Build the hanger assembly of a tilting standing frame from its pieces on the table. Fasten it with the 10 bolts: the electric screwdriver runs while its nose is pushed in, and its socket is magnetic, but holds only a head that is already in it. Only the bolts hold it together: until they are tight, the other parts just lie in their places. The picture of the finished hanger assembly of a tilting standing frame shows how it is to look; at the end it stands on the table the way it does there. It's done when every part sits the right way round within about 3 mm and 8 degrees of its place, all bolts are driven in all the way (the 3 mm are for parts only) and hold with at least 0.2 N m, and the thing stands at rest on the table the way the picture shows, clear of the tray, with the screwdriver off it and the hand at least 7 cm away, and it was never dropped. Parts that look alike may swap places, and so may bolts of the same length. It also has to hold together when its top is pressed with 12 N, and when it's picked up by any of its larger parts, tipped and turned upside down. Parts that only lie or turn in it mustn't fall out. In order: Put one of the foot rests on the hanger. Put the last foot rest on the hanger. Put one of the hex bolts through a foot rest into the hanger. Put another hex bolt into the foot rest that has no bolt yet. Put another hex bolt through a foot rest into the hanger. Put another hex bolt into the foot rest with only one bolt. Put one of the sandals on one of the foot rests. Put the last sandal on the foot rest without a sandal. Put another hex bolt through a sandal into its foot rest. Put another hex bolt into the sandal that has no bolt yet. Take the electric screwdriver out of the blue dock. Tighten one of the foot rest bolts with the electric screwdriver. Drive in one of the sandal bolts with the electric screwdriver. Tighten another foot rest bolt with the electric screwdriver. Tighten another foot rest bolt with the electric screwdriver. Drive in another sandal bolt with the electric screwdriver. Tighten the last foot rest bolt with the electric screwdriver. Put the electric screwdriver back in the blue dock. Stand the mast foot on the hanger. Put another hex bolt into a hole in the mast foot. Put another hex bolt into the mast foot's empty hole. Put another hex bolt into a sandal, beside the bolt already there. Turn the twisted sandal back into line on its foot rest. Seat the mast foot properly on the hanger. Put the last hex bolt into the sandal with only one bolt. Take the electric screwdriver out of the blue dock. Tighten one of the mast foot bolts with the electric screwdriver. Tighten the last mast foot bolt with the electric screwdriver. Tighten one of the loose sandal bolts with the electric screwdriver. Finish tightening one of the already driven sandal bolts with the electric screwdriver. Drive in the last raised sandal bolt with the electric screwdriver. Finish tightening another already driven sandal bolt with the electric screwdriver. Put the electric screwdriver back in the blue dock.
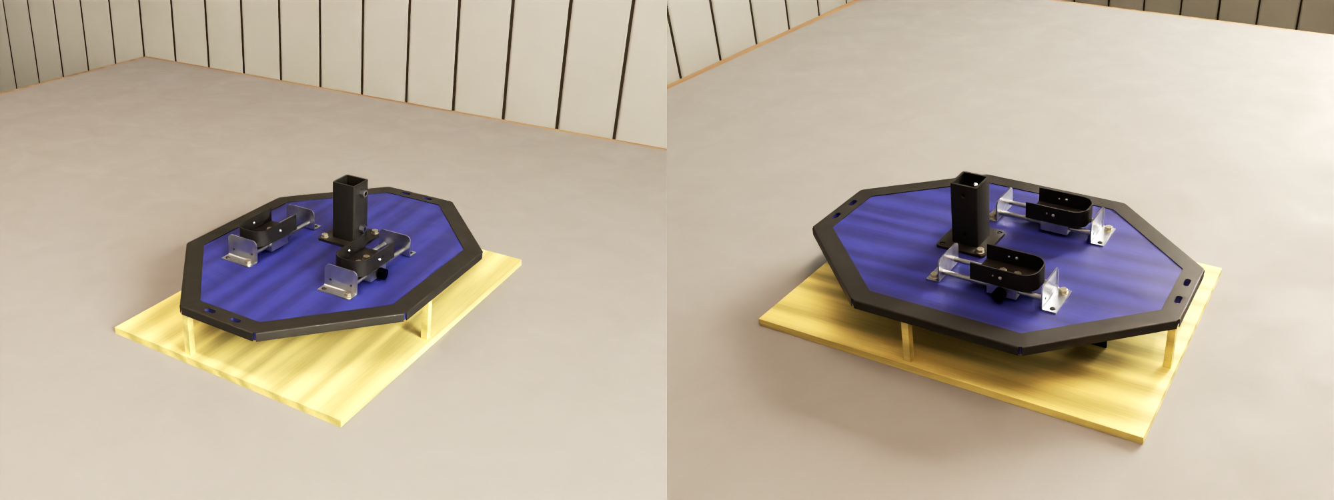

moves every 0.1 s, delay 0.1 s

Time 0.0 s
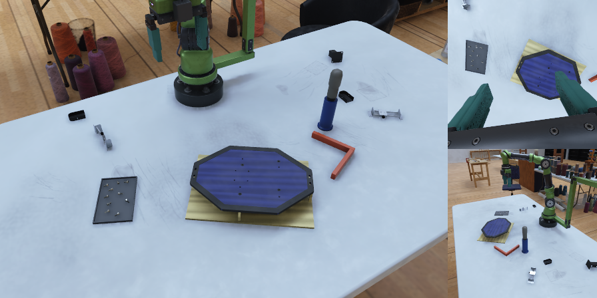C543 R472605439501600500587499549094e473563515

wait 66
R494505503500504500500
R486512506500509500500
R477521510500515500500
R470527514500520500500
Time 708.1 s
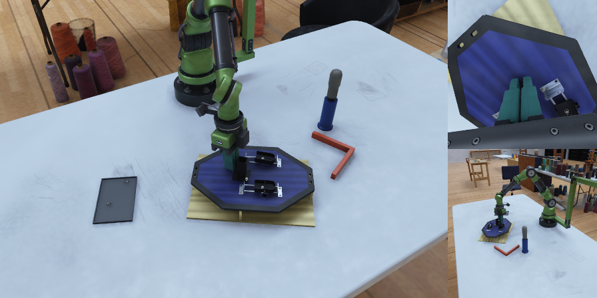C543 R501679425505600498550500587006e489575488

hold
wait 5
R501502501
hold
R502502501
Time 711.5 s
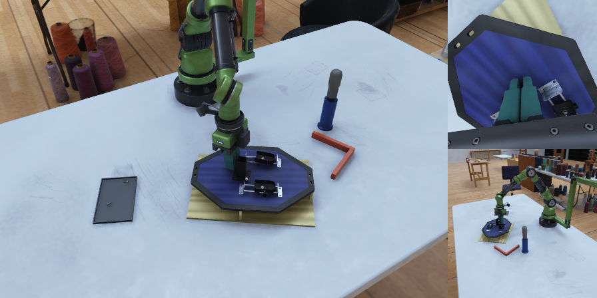C543 R501679425505600498549500587006e489575488

hold
hold
hold
R500503499
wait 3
R501503500
hold
R502503501
hold
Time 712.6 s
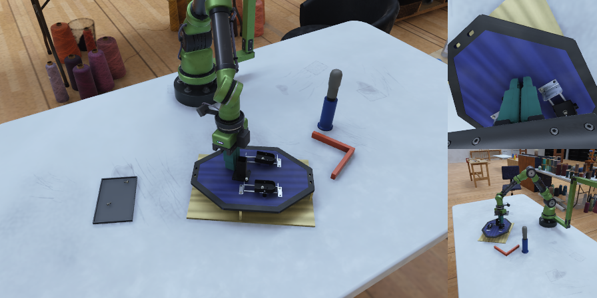C543 R501679425505600498550500587006e489575488

hold
hold
R501503500
hold
hold
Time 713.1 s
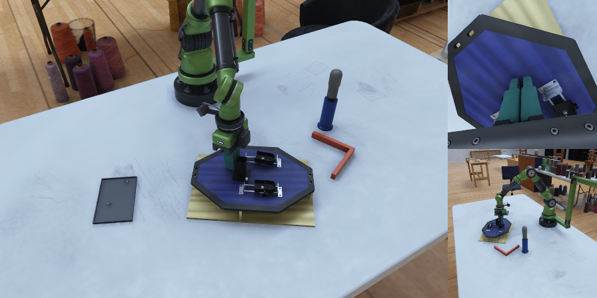C543 R501679425505600498550500587006e489575488

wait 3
R501503502
R501503503
R500503502
hold
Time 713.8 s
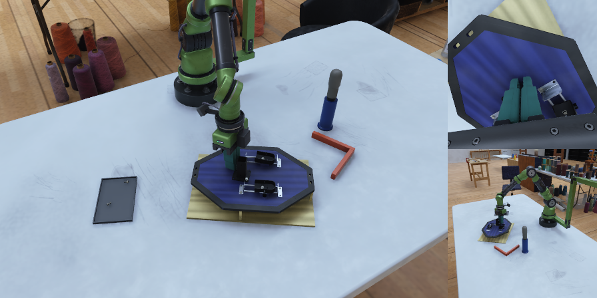C543 R501679425505600497550500587006e489575488

R499503500
R499503499
R498502498
hold
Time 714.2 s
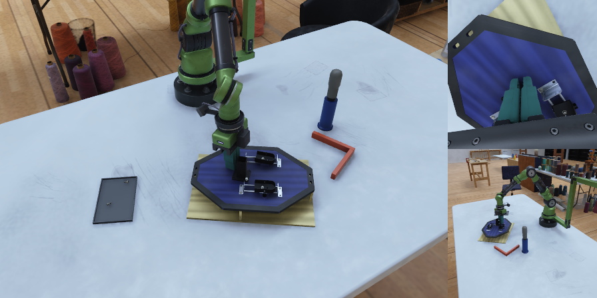C543 R501679425505600498549499587006e489575488

hold
R499503500
hold
R500503501
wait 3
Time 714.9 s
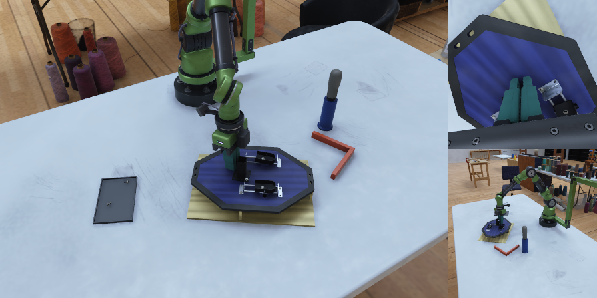C543 R501679425505600497550500587006e489575488

R500502500
R500502499
R500502498
R501502499
hold
R501501502
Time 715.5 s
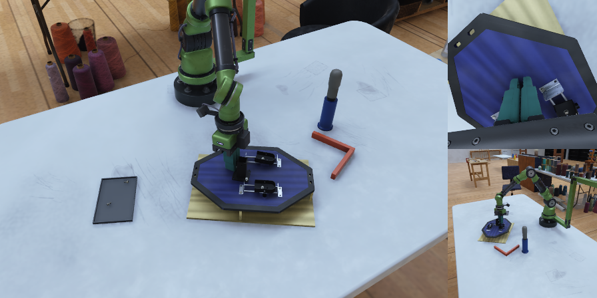C543 R501680425505600498549499587006e489575487

R501500502
R502500502
hold
R500500500
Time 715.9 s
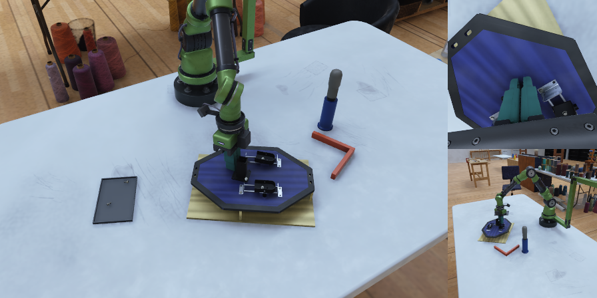C543 R502680425505600498550500587006e489575488

R499501499
hold
R500500499
hold
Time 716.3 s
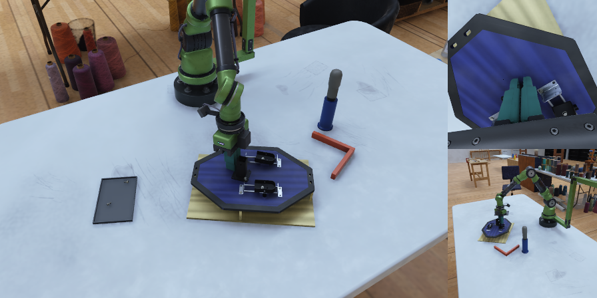C543 R502680425505600498550499587006e489575488

hold
hold
hold
R500502500
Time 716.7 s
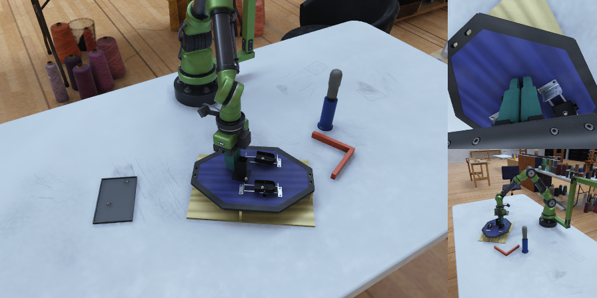C543 R502680425505600498550500587006e489575488

hold
hold
R500500500500500500514
R500501500500500500504
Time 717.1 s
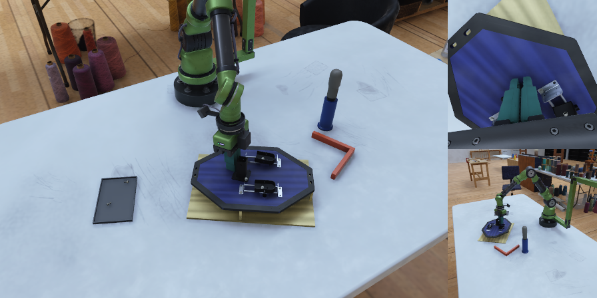C543 R502680425505600498550500587006e489575487

hold
hold
hold
hold
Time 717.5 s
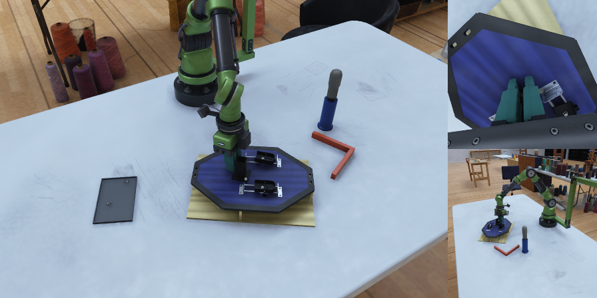C543 R502680425505600497550500587010e489575487

hold
hold
hold
hold
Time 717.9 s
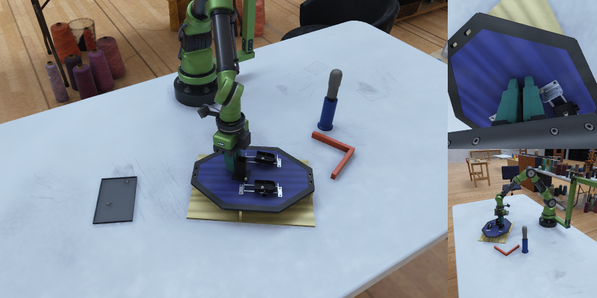C543 R502680425505600497550500587010e489575487

hold
hold
hold
hold
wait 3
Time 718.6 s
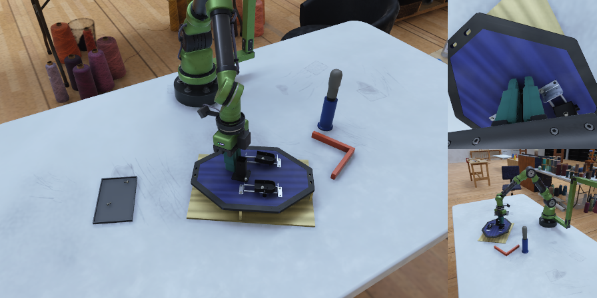C543 R502680425505600497550500587010e489575487

hold
hold
hold
hold
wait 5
